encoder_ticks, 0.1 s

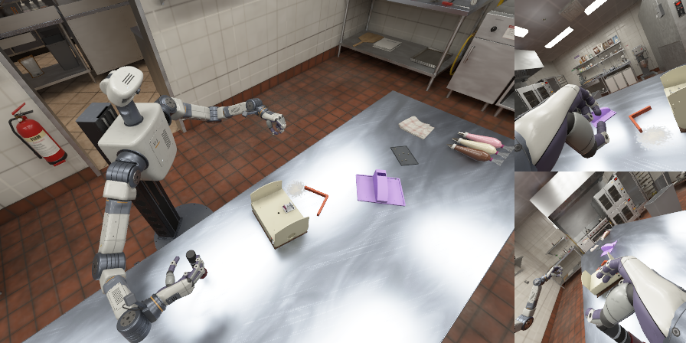R joints -10 54 46 81 131 -94 12, 382 -497 267, -5 98 -17, 100 6 5, 58, tips 16 10 124, 23 84 125, 6 83 125, -10 40 66, -21 39 60. L joints 35 41 -18 98 76 -43 -12, 657 200 227, 43 -51 -75, -68 36 -64, 3, tips 17 -34 107, 18 -60 108, 6 -43 74, -10 -40 66, -21 -39 59. Torso joints 629. Base. Camera 704 -792 1075, -12 65 -75, 99 11 -7
1939,2658,2571,2970,3537,980,2187,58,16,10,124,23,84,125,6,83,125,-10,40,66,-21,39,60,2450,2510,1839,3164,2918,1554,1915,3,17,-34,107,18,-60,108,6,-43,74,-10,-40,66,-21,-39,59,629,0,0,2048

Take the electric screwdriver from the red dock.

1917,2605,2574,2924,3545,962,2151,58,16,10,124,23,84,125,6,84,125,-10,40,66,-21,39,60,2449,2510,1839,3162,2918,1555,1913,3,17,-33,107,18,-60,108,6,-43,74,-10,-40,66,-21,-39,59,630,0,0,2048
